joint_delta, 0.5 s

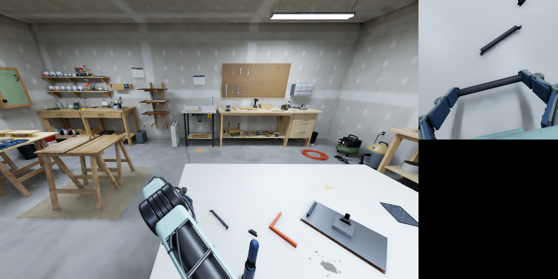R joints -48 67 -21 60 -17 69 119, 596 228 48, 18 -59 -79, -96 -27 -2, 134. Torso joints 304. Base. Camera 13 136 718, 93 0 -37, 0 -100 0

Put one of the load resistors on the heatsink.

R530329466731512328526492 B500500500
